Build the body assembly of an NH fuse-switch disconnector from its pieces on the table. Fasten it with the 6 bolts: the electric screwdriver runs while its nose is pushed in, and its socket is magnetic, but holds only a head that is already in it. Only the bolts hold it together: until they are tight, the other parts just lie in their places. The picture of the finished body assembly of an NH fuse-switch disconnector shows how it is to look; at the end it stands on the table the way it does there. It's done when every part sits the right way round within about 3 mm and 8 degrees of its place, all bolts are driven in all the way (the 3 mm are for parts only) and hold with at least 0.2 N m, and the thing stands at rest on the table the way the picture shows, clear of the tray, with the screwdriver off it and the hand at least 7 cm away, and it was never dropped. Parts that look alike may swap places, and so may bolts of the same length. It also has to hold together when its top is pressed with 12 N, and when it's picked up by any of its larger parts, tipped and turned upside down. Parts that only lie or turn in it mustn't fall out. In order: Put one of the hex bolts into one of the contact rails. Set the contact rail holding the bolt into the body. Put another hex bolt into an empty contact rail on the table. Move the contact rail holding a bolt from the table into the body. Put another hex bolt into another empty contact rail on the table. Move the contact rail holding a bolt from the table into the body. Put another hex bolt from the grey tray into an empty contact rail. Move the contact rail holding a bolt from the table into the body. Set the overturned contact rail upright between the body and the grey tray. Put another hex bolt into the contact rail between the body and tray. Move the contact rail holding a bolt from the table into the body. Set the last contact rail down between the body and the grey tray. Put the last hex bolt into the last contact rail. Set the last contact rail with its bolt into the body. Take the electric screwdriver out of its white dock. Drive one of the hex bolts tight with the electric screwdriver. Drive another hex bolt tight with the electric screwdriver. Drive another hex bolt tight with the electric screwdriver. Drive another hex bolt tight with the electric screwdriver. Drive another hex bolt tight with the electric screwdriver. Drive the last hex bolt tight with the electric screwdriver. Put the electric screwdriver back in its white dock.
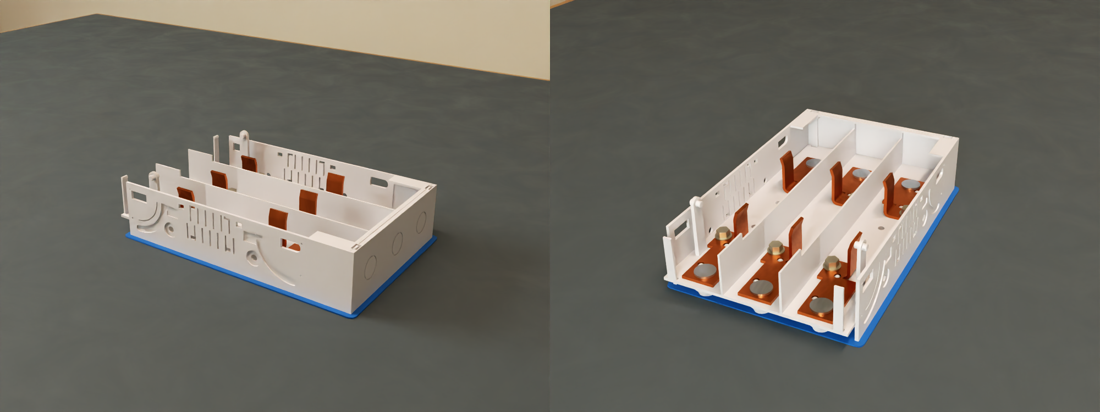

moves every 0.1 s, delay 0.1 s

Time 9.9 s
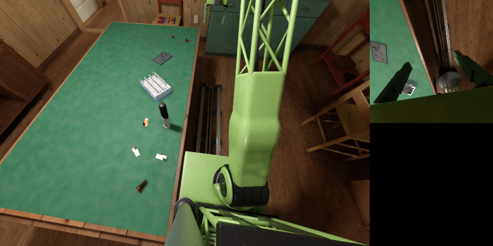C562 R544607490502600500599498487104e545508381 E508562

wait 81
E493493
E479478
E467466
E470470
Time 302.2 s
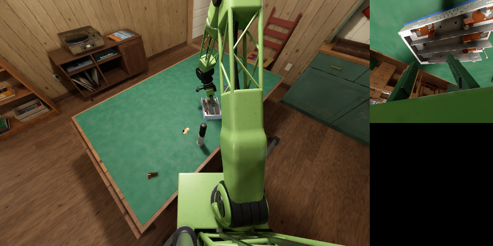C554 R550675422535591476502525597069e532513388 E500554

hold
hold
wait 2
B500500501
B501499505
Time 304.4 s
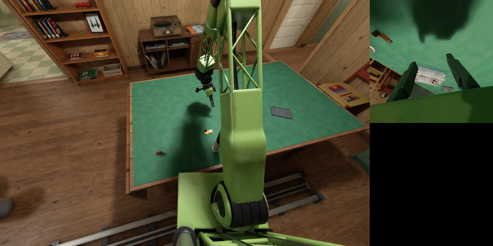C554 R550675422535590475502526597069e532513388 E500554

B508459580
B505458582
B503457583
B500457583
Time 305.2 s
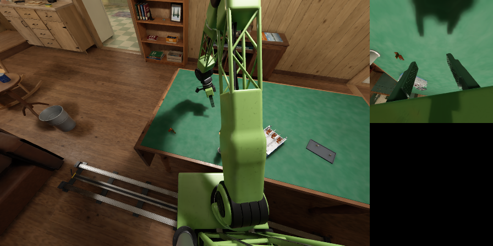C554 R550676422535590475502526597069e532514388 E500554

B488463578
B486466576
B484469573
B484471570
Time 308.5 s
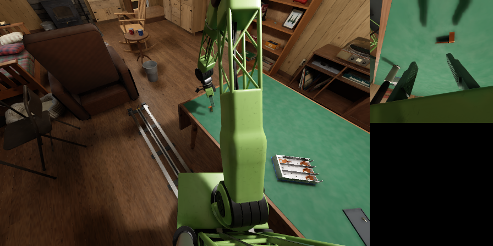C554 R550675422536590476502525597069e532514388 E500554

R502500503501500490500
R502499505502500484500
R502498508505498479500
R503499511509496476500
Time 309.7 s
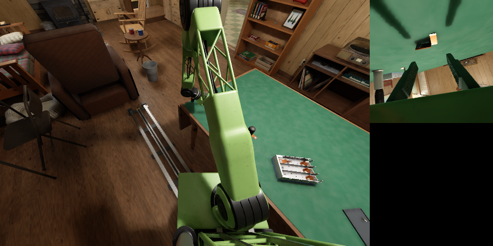C554 R551683430578563501501497600069e509532400 E500554

hold
hold
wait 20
R500503499500500500494
R500510498500501499500
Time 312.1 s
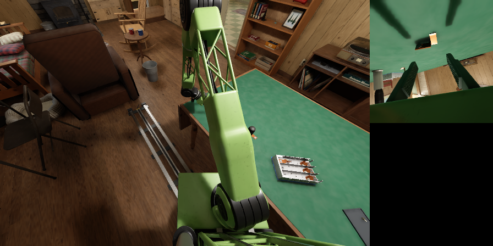C554 R552684430578563501501497600068e509533400 E500554

R501516498500502499500
R501518499
R502515499
R502512499
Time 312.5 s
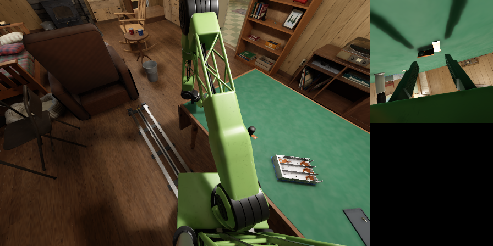C554 R552690429578562500503497600063e509539404 E500554

R502510500
R501509500
R501507499
hold
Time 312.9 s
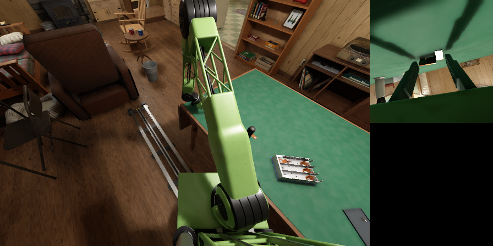C554 R553695429578562500503497600063e509542406 E500554

hold
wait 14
R500501501
R500502501
hold
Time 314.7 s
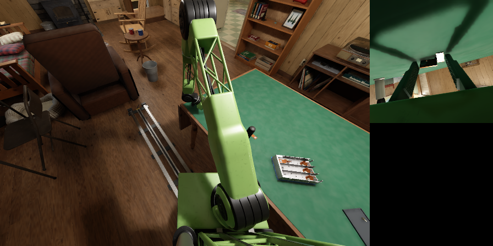C554 R553695429578562500503497600063e509543407 E500554

hold
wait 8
R501501500500500500460
R501501500500500500460
R500501500500500500460
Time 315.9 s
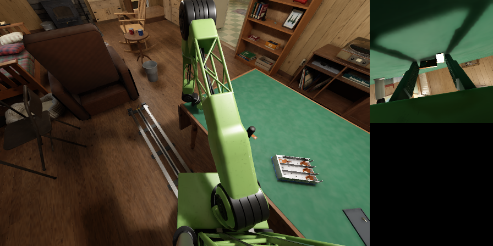C554 R553696429578562499503498600056e509543407 E500554

R500500500500500500490
R500500500500500500490
R500500500500500500490
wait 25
R500499500
R500496500
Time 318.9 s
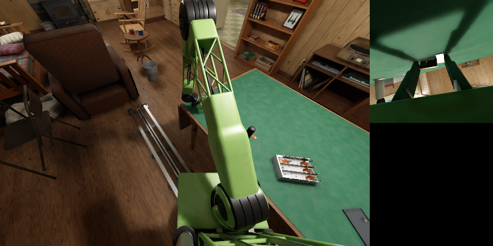C554 R553696429578562499503498600055e509543407 E500554

R500490500
R500481500
R501473499498502500500
R500469497495505501500
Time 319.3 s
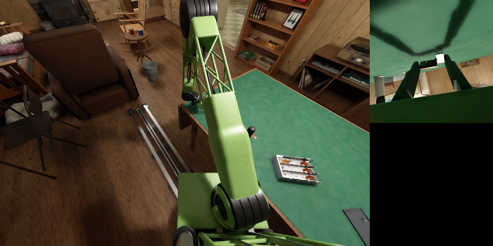C554 R553689429578562499503498600055e510536403 E500554

R498470494491507502500
R497471490487510504500
R496473488485513507500
R495482487483514510500
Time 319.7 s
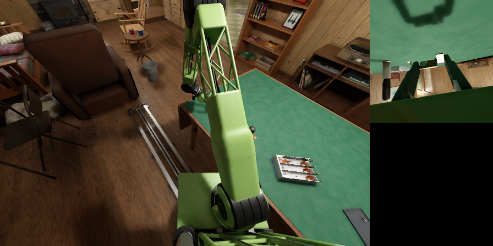C554 R552676425574564479515514598055e515527397 E500554

R494491487483514513500
R493498488485514517500
R492500489487513520500
R491501491489512523500
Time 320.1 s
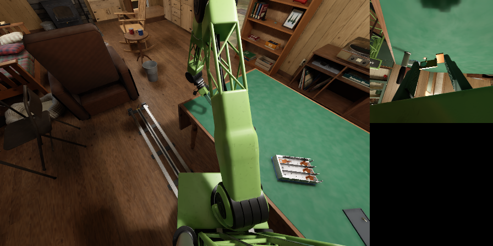C554 R550673420552570450528541587055e526526398 E500554

R490501491491511525500
R490501493495510525500
R491501495497508522500
R494501496499506516500
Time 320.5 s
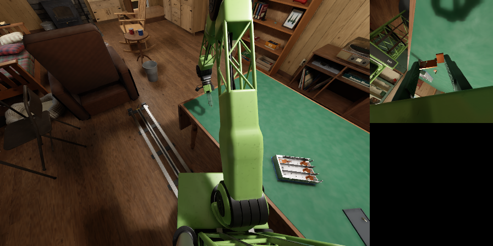C554 R545673416517576437521560577055e538524398 E500554

R497502498500504510500
R499501499500502505500
hold
hold
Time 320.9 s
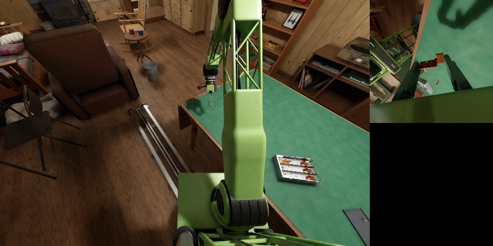C554 R544674415504577436517563576055e542524398 E500554

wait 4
B500500499
B501501495
B503502489
B505503482
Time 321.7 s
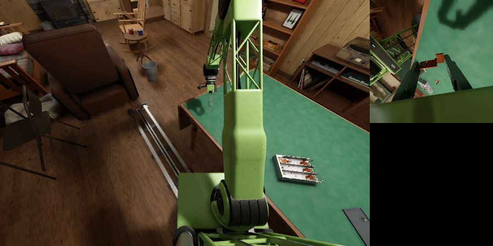C554 R544674415504577436517562576055e543524398 E500554

B506504477
B507505471
B509507466
B511509461
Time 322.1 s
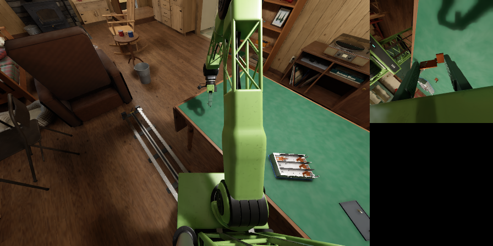C554 R544674415504577436517562576055e544524399 E500554

B512510456
B513512450
B514514445
B516516442
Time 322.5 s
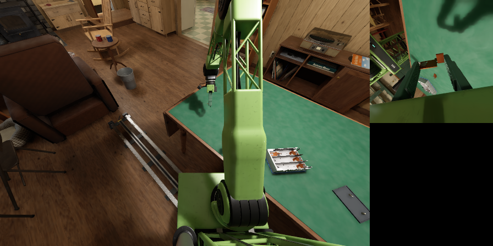C554 R544674415504577436517563576055e545524399 E500554

B517519438
B517522434
B518524430
B518527427
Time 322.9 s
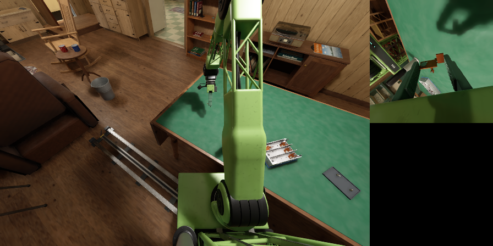C554 R544674415504577436517563576055e545524399 E500554

B517530425
R499499499500499500500 B516532423
R500500500 B514535420
R500500500 B513537418
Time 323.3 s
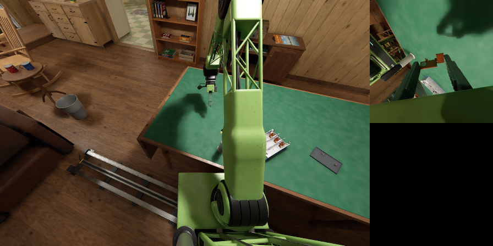C554 R544674415504577436516563576055e545524399 E500554

B512538418
B509540417
B505541417
B503541417
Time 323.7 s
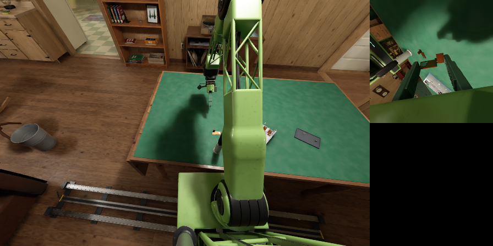C554 R544674415504577436516563576055e545524398 E500554

B501540418
B498539418
B496538420
B494536422
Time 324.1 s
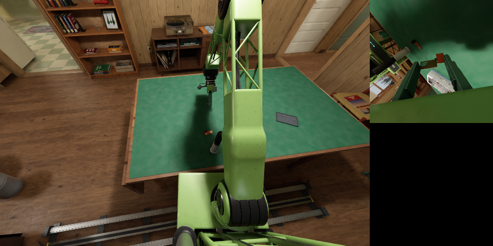C554 R544674415504577436516563576055e545524398 E500554

B492534424
B490532426
B489529429
B488526433
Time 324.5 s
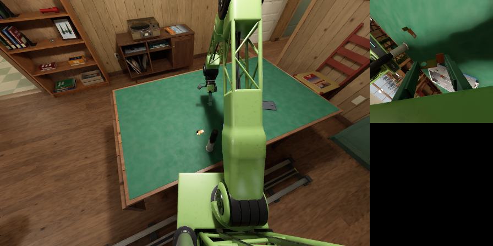C554 R544674415504577436516563576055e545524397 E500554

B488523436
B488521440
B488518445
B489516449
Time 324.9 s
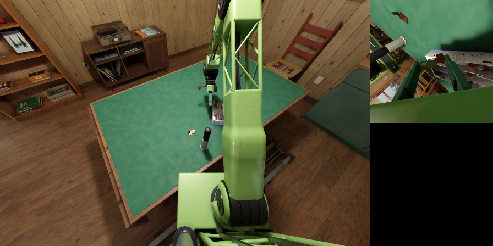C554 R544674415504577436516563576055e544524397 E500554

B490513454
B491511459
B492509464
B493507469
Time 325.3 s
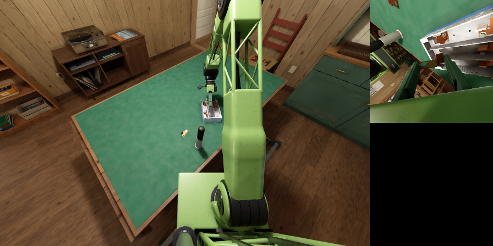C554 R544674415504577436516563576055e544524398 E500554

B495506475
B496504481
B497502487
B498501492
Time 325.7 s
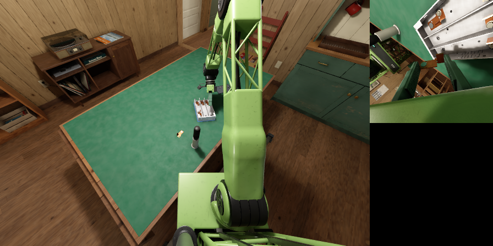C554 R544674415504577436516563576055e542524398 E500554

hold
hold
hold
hold
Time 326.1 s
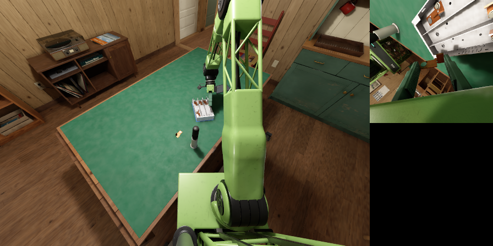C554 R544674415504577436516563576055e542524398 E500554

hold
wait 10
R499500503500501502500
R499501508500501505500
R499501516502503511500
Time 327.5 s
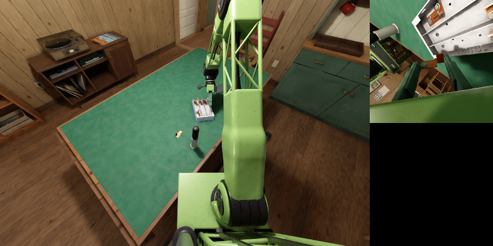C554 R544674416502577436515563576055e543525399 E500554

R498501526504506518500
R499500536506507523500
R497499544509508526500
R497498547513510527500
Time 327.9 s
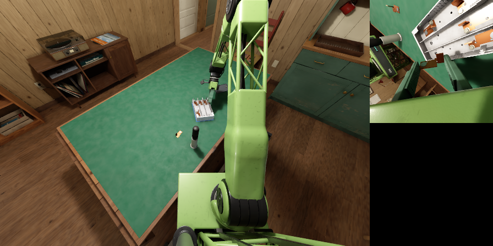C554 R543674429475578442504561579055e556529401 E500554

R499500550517511526500
R500504553520511524500
R502509554522511521500
R503517554523512518500
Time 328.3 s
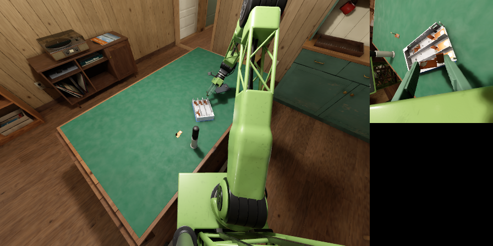C554 R542675451440573468497538592055e570536405 E500554

R504528553524512515500
R504533545522512511500
R504532535518510507500
R503526523512507503500
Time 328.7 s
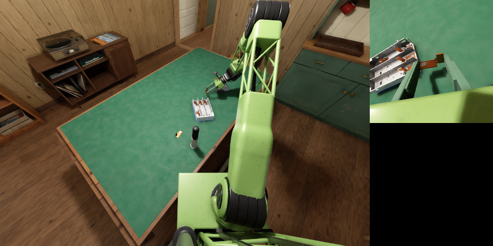C554 R543687472423564502508507599055e578549411 E500554

R500518512506504501500
R499509504
hold
R500501500
